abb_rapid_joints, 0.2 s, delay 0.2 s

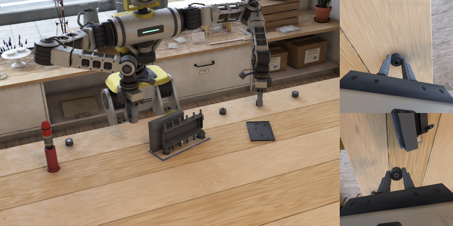R joints 104 55 -109 119 -87 80 -35, 381 -214 908, 0 0 -100, 99 13 0, 29. L joints 101 88 -130 113 -101 63 -99, 313 420 779, -1 0 -100, -81 58 1, 29. Torso joints 374. Base. Camera 1830 -756 1752, -79 38 -47, 45 89 -4
T_ROB_R: MoveAbsJ [104.4,55.1,-109.4,119.1,-86.5,79.5,-35.2], vmax, fine, tool0;
T_ROB_R: g_MoveTo 29.1;
T_ROB_L: MoveAbsJ [101.4,87.9,-130.3,112.6,-101.3,63.5,-98.8], vmax, fine, tool0;
T_ROB_L: g_MoveTo 29.0;
Set_torso [374.2];
Set_base [0.0,0.0,0.0];

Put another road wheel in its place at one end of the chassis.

T_ROB_R: MoveAbsJ [106.1,36.9,-104.6,106.9,-79.0,81.7,-31.7], vmax, fine, tool0;
T_ROB_R: g_MoveTo 18.8;
T_ROB_L: MoveAbsJ [101.4,87.9,-130.3,112.6,-101.3,63.4,-98.9], vmax, fine, tool0;
T_ROB_L: g_MoveTo 0.0;
Set_torso [373.3];
Set_base [-0.1,0.0,0.0];
